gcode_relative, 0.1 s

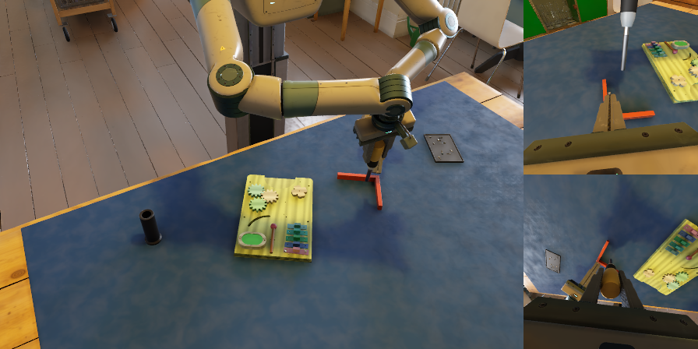R 605 -20 998, -26 24 -93, -25 -95 -17, 35. L 524 91 829, 57 -48 -67, -57 -82 11, 2. Base. Camera 1206 -673 1736, -64 34 -69, 47 88 0

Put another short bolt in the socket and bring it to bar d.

T1 G91 G1 X-0.6 Y1.5 Z0.9 A0.0 B0.0 C0.0 S0.3
T2 G91 G1 X2.8 Y-5.1 Z1.6 A0.3 B-1.0 C-0.7 S0.0
